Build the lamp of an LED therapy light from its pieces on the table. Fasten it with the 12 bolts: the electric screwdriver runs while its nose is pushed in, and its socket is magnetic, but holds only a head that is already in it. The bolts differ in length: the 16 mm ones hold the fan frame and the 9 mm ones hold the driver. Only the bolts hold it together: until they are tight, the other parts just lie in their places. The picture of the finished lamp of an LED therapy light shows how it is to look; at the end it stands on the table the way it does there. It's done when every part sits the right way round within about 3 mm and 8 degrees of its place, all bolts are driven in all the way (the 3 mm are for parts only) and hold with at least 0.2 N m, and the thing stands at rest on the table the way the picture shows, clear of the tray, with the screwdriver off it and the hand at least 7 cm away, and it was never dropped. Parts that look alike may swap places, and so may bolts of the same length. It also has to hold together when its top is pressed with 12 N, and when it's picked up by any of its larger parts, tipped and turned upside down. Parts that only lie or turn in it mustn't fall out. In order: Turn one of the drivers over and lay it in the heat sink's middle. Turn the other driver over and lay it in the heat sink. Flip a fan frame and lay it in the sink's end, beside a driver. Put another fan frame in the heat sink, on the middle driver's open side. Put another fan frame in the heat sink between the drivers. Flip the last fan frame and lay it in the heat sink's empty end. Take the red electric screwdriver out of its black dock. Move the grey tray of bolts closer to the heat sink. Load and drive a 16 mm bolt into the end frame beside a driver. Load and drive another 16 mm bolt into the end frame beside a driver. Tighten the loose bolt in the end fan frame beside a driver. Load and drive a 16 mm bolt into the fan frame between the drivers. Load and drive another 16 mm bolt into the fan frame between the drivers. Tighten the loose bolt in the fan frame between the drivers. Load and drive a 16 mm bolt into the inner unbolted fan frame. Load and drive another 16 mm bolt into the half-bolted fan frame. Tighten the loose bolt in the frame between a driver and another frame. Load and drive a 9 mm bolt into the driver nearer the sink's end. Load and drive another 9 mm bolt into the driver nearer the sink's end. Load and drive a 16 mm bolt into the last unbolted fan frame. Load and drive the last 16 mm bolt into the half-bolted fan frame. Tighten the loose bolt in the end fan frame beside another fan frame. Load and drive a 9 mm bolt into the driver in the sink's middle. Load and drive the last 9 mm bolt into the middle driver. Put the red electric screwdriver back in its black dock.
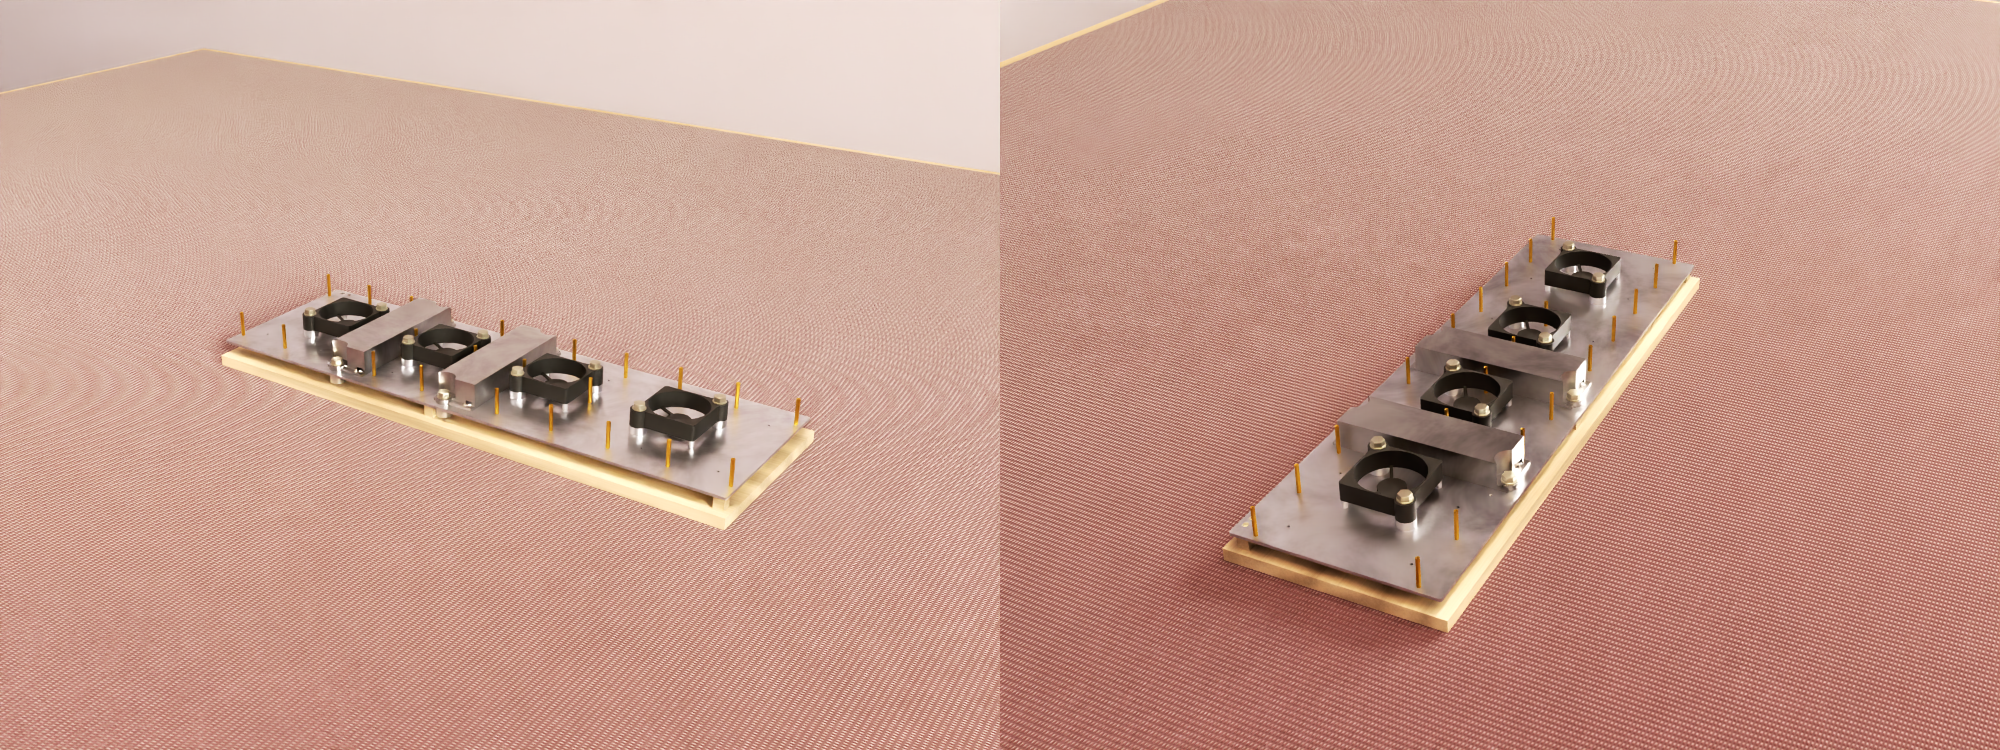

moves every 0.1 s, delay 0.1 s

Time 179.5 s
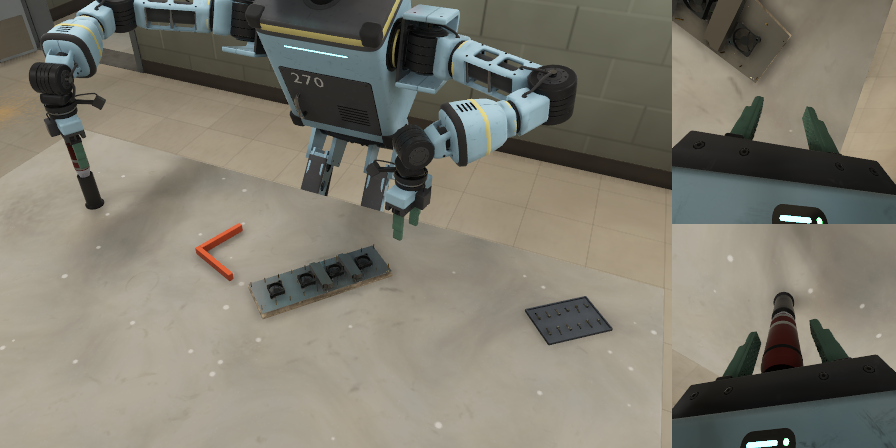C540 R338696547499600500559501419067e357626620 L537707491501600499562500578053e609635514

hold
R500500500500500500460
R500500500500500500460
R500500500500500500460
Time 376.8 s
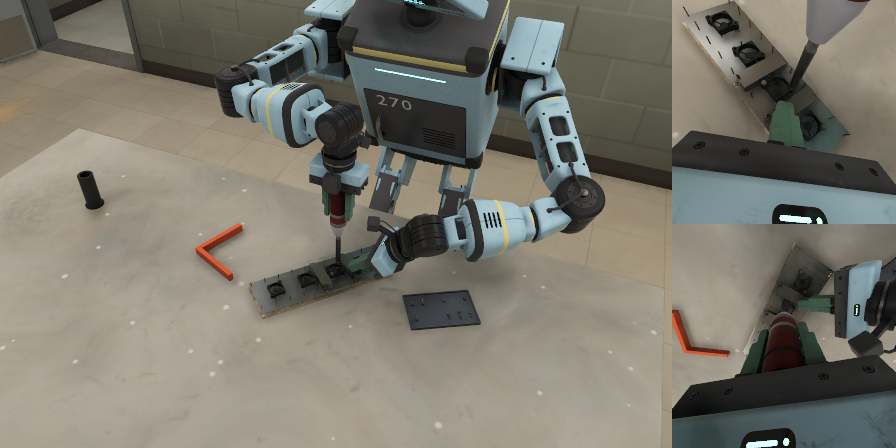C540 R500689483499600499591501459037e445643536 L507722478432567530540501591000e619678477

L501505500
R500501501
hold
R499501500 L501504500
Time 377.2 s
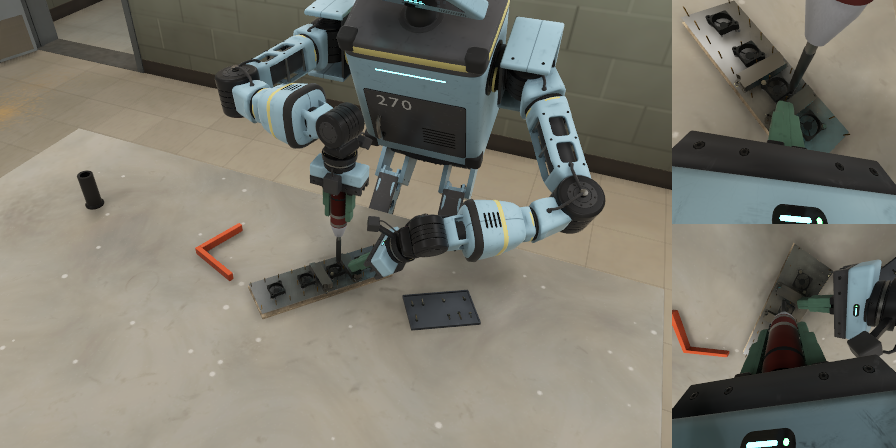C540 R500689483499600499591501459037e445643536 L507722478432567530540501591000e619678477

hold
L501505500
R500501500
hold
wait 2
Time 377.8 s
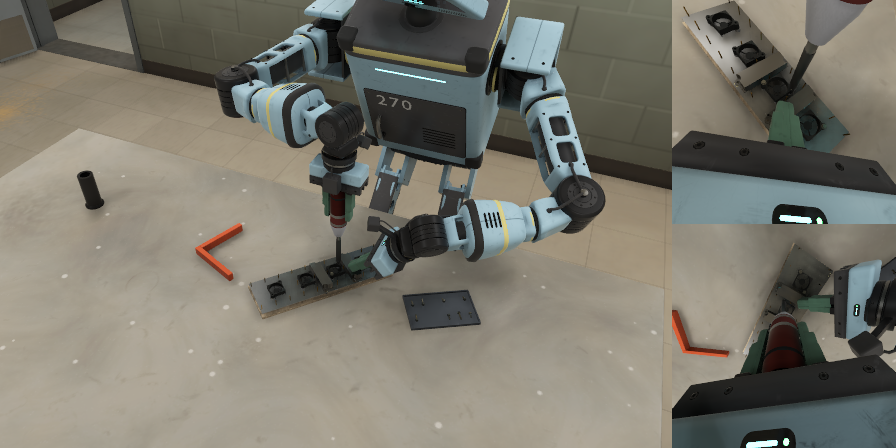C540 R500689483499600499591501459037e445643536 L507722478432567530540501591000e619678477

hold
hold
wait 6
R500503500
hold
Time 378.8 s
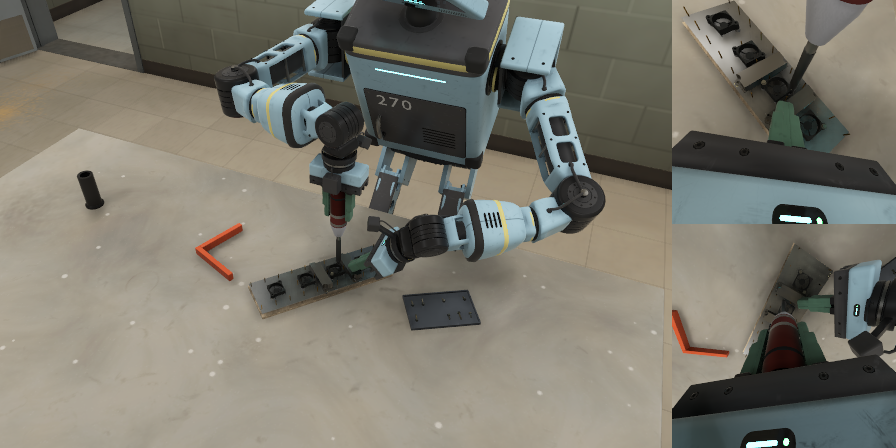C540 R500690483499600499591501459037e445643536 L507722478432567530540501591000e619678477

R500503500
hold
R500503500
R500504500
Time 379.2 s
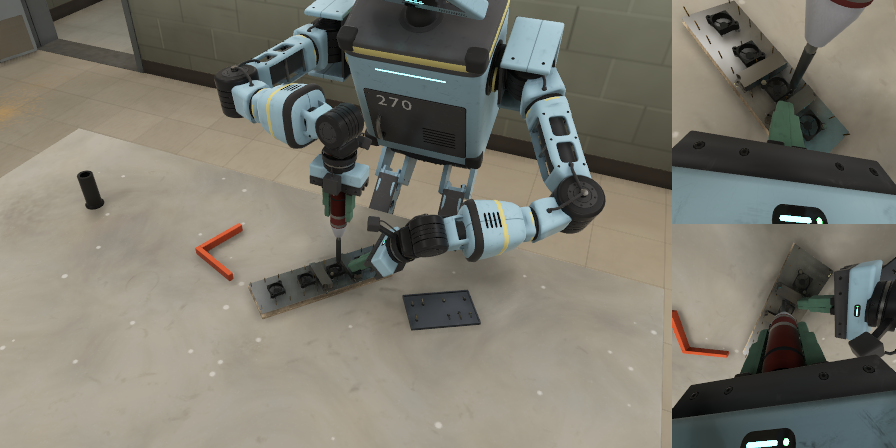C540 R500690483499600499591501459037e445643536 L507722478432567530540501591000e619678477

hold
hold
hold
R500504500
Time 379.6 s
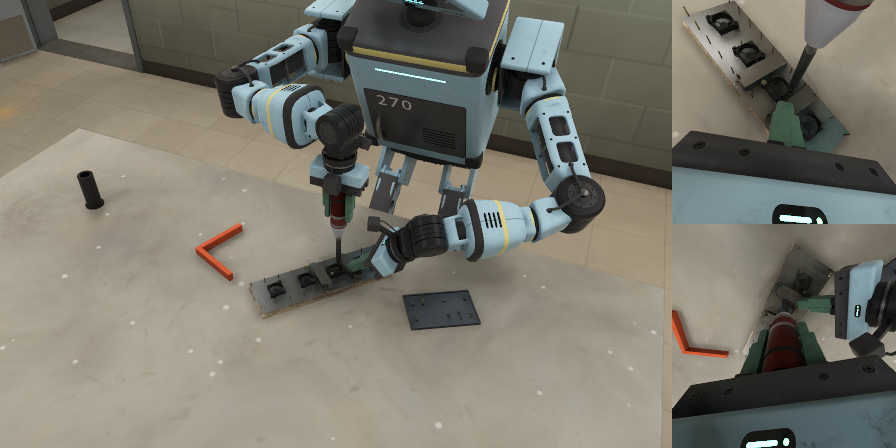C540 R500690483499600499591501459037e445644536 L507722478432567530540501591000e619678477

hold
hold
hold
hold
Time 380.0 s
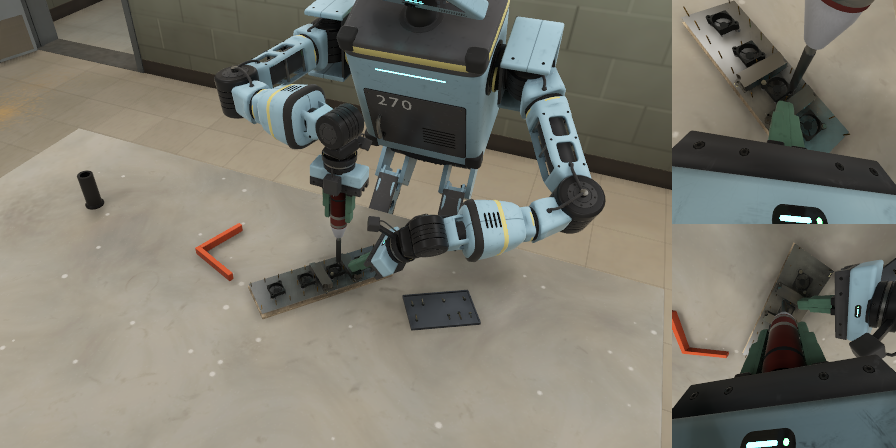C540 R500690483499600499591501459037e445644536 L507722478432567530540501591000e619678477

R500504500
hold
hold
R500504500
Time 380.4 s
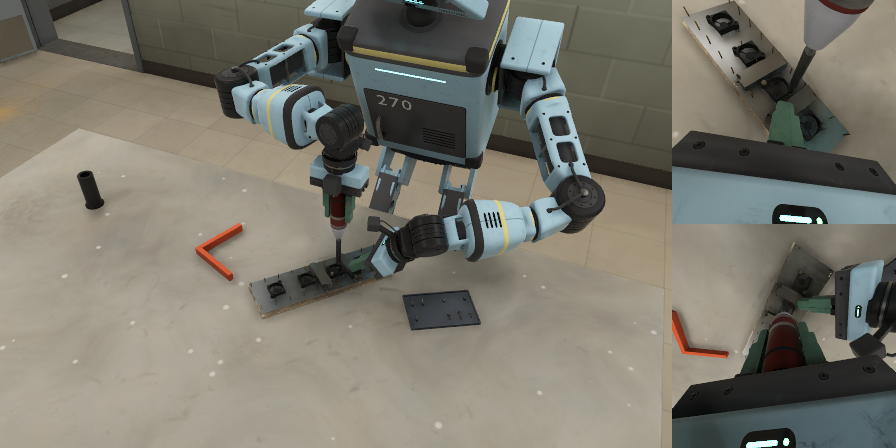C540 R500690483499600499591501459037e445644536 L507722478432567530540501591000e619678477

hold
hold
hold
R499504500
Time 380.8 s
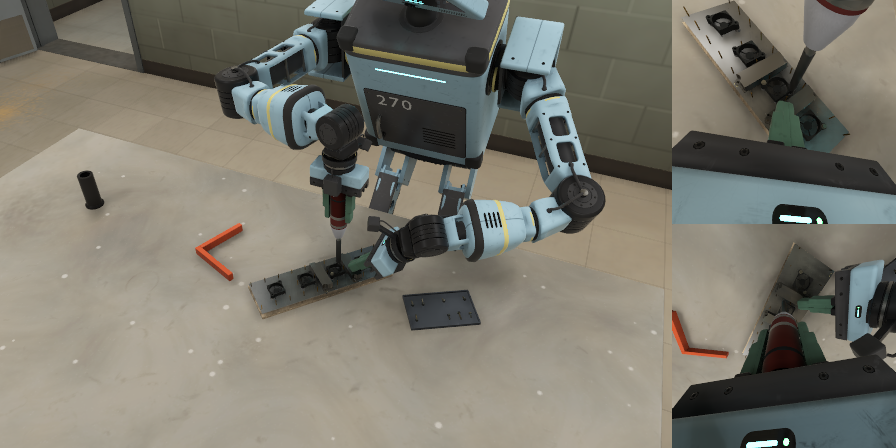C540 R500691483499600499591501459037e445644536 L507722478432567530540501591000e619678477

hold
hold
hold
hold
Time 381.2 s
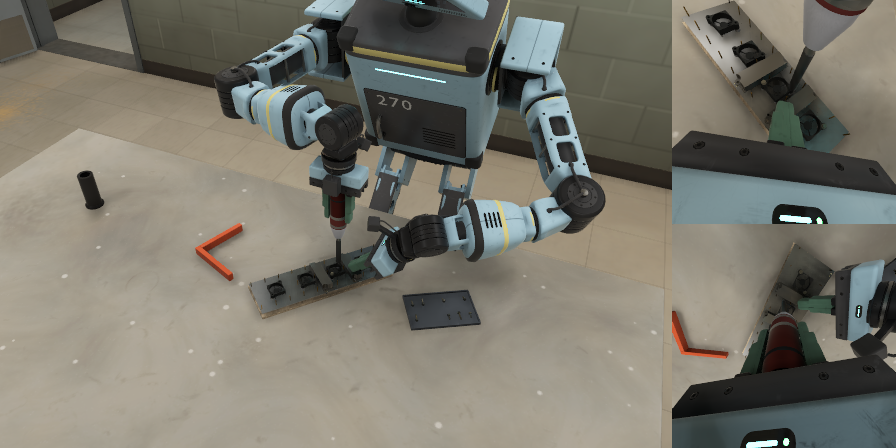C540 R500691483499600499591500459037e445644536 L507722478432567530540501591000e619678477

Re502510500
hold
hold
hold
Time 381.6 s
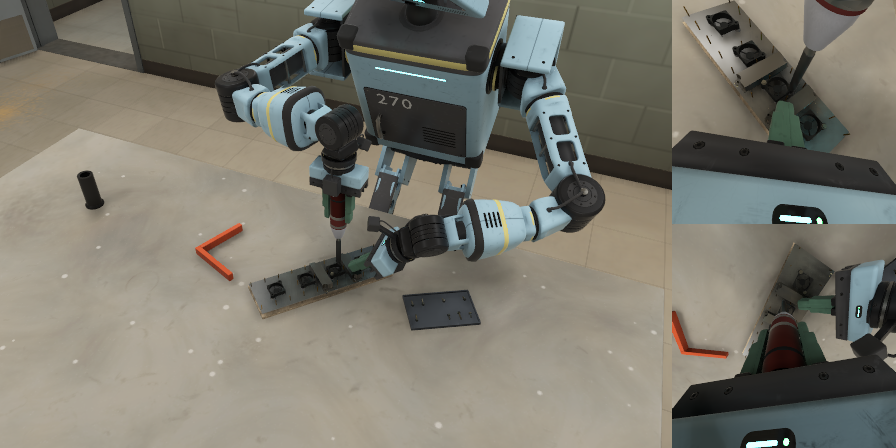C540 R500691483499600499591500459037e445646537 L507722478432567530540501591000e619677477

hold
hold
hold
hold
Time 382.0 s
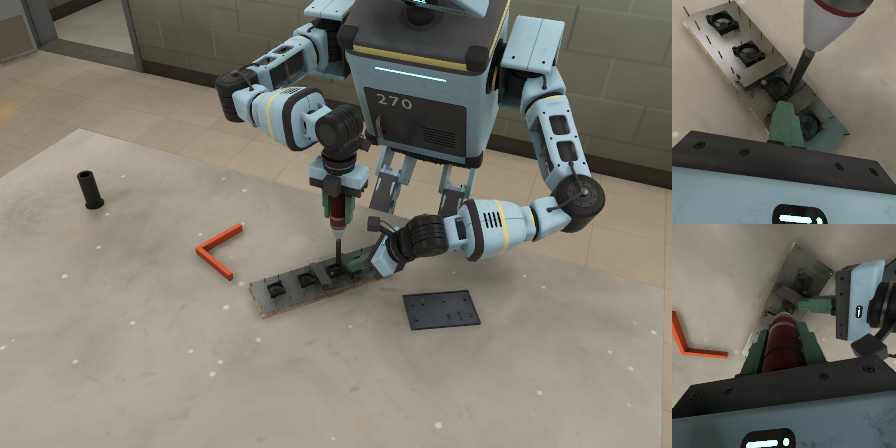C540 R500691483499600499591500459037e445646537 L507722478432567530540501591000e619677477

hold
hold
hold
hold
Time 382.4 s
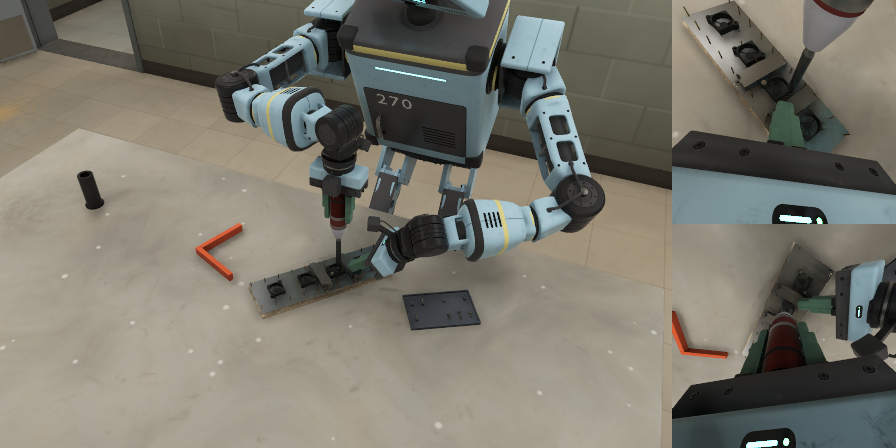C540 R500691483499600499591500459037e445646537 L507722478432567530540501591000e619677477

R500503500
R500504500
hold
R500504500
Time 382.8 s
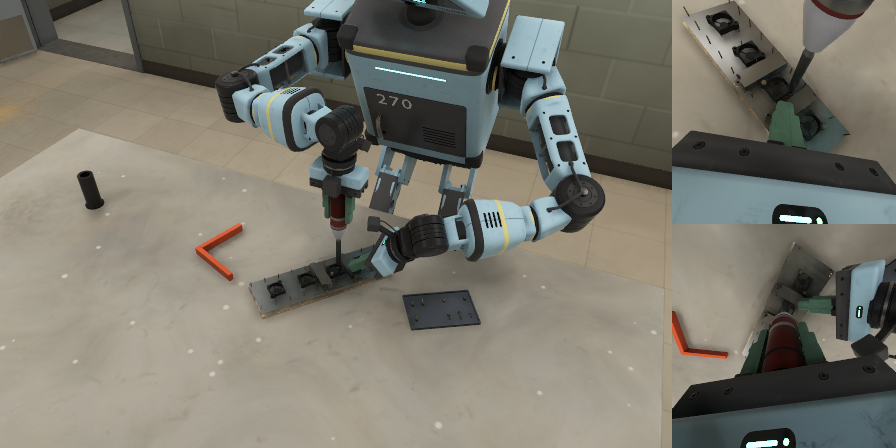C540 R500691483499600499591500459037e445646537 L507722478432567530540501591000e619677477

hold
R500504500
hold
R500505500
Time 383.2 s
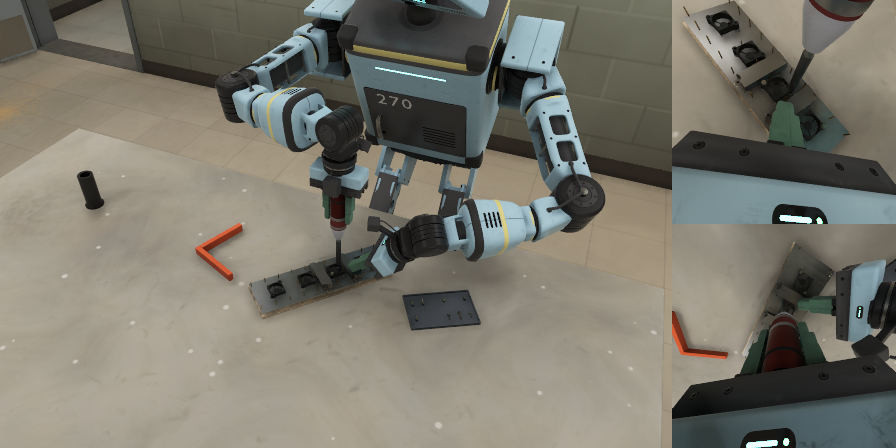C540 R500691483499600499591500459037e445646537 L507722478432567530540501591000e619677477

hold
hold
hold
hold
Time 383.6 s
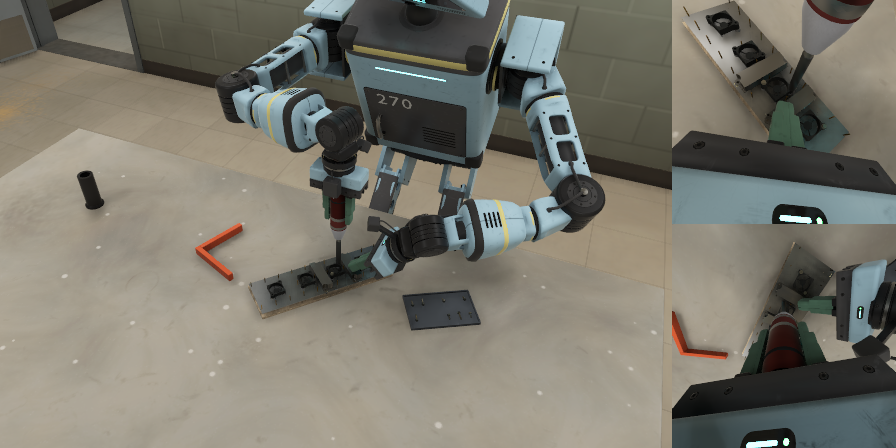C540 R500692483499600499591500459037e445647537 L507722478432567530540501591000e619677477

hold
hold
hold
R500504500
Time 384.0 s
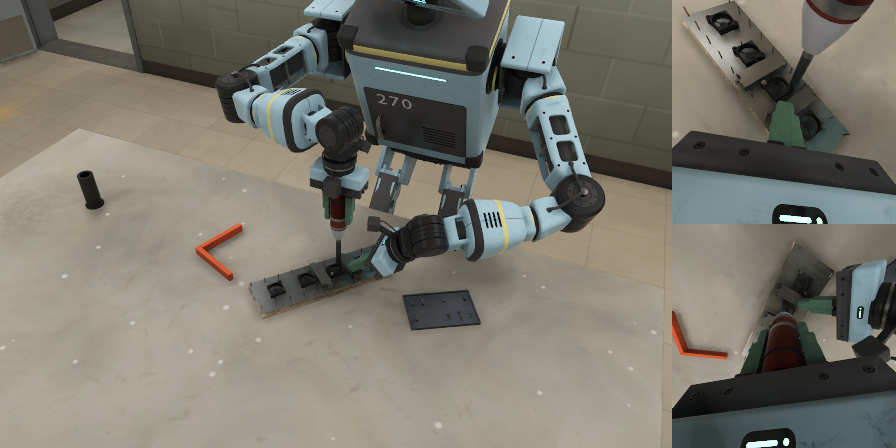C540 R500692483499600499591501459037e445647537 L507722478432567530540501591000e619677477

hold
hold
R500504499
hold
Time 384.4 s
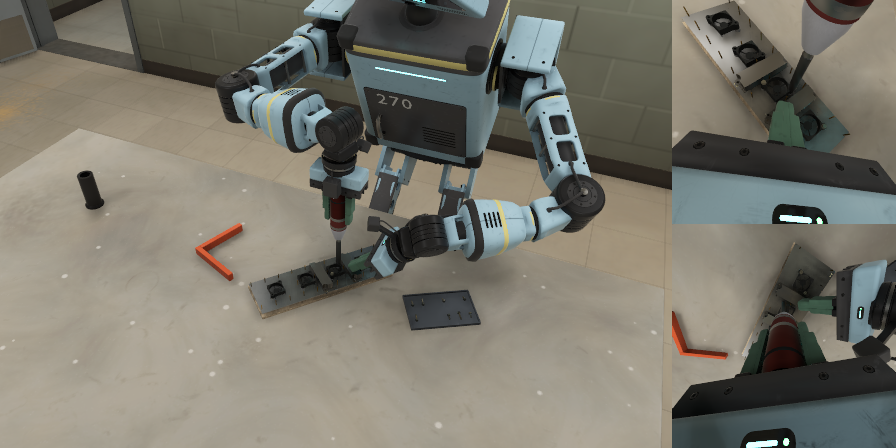C540 R500692483499600499591501459036e445647536 L507722478432567530540501591000e619677477

hold
R500504500
hold
hold
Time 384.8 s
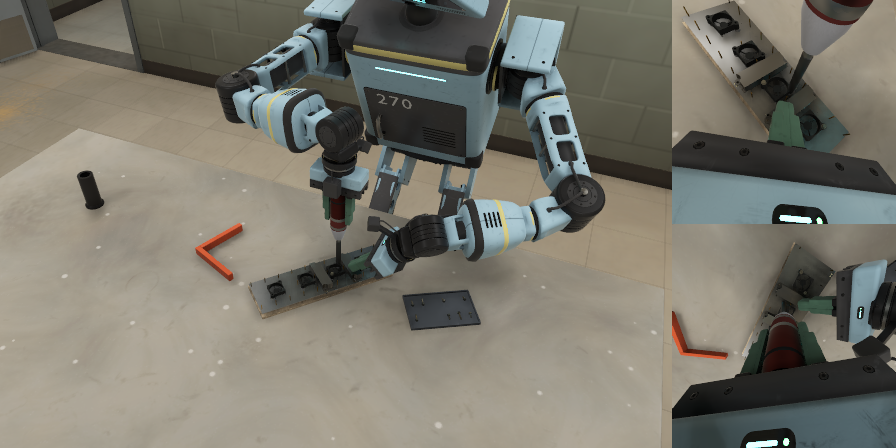C540 R500692483499600499591501459036e445647536 L507722478432567530540501591000e619677477

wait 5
R500499500
R500494500
R500492500
R499491499
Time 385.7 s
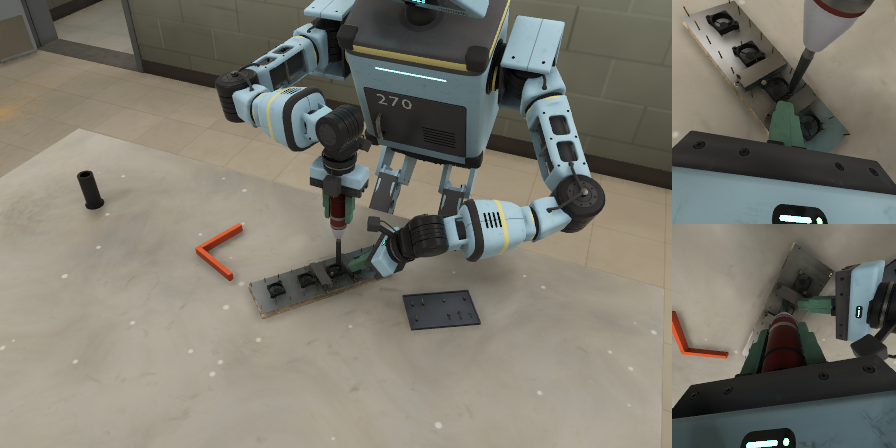C540 R500690483499600499591501459036e445646536 L507722478432567530540501591000e619677477

R498489495
R496492490
R494495484
R492499480
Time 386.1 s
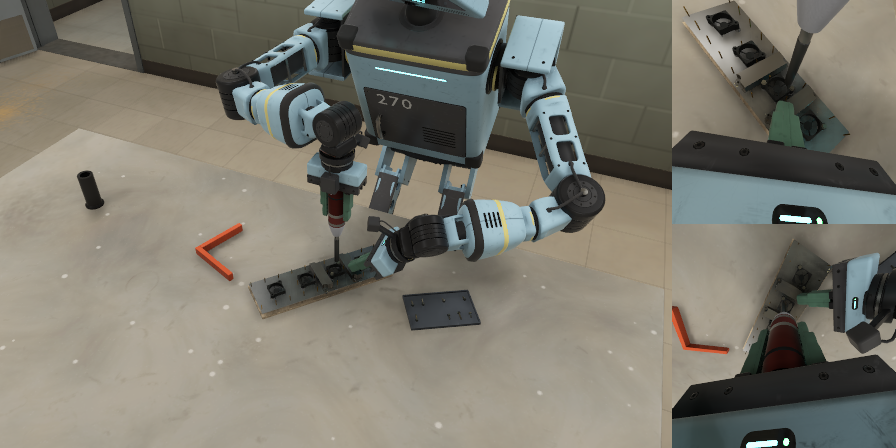C540 R498687479499600500591501459036e447644535 L507722478432567530540501591000e619677477

R494501483
R496501488
hold
hold
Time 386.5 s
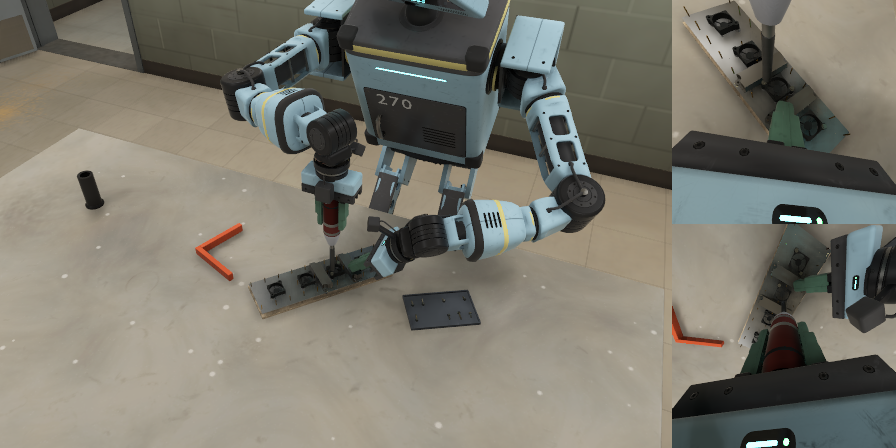C540 R496688474499600500591501459036e449644534 L507722478432567530540501591000e619677477

hold
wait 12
R500501499
R500503499
R500505500
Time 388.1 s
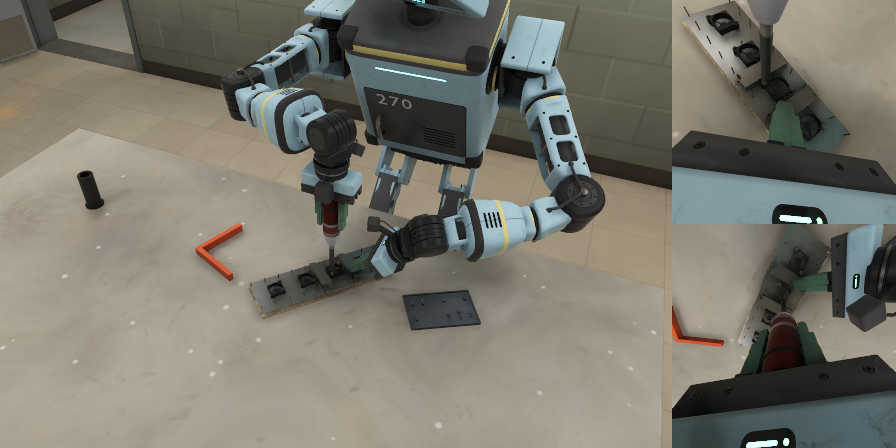C540 R496688474499600500591501459036e449644534 L507722478432567530540501591000e619677477

R500505499
R500505499
R500507499
hold
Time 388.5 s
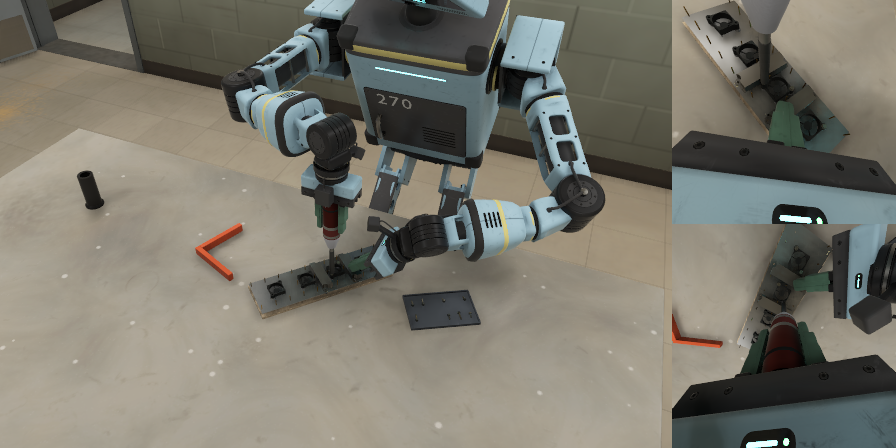C540 R496690473499600499591501459036e449645534 L507722478432567530540501591000e619677477

hold
hold
hold
R500504500
